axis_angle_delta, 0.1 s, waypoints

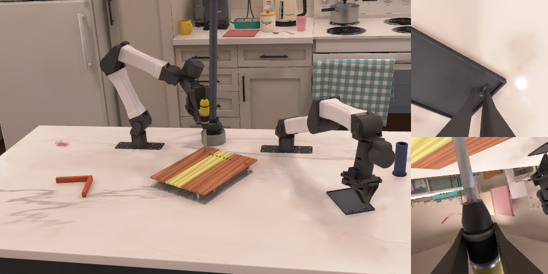R 214 13 940, 80 51 -32, -54 84 0, 32. L 495 568 787, 15 -14 -98, 72 70 1, 11. Camera 2036 417 1634, -90 -20 -38, -19 98 -6

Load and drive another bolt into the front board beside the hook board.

right position: -0.8 -0.4 0.0; rotation: 0.54 -0.84 0.04 3.1; gripper: 2.7
left position: 0.0 0.0 0.0; rotation: -0.64 0.77 0.02 1.0
